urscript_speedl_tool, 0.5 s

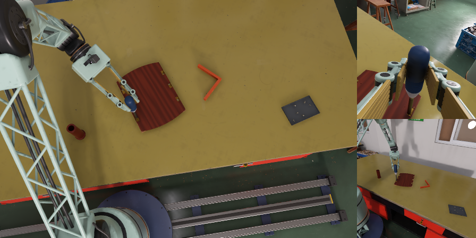R -199 1035 391, 66 47 -58, -66 -1 -75, 35. Base. Camera 1235, -1 95 30, 100 1 0

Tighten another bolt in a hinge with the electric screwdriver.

speedl(in_tool([-0.002, 0.000, 0.002, 0.00, 0.00, 0.00]), a=5)
rq_move(217)
set_base([0.000, 0.000, 0.000])
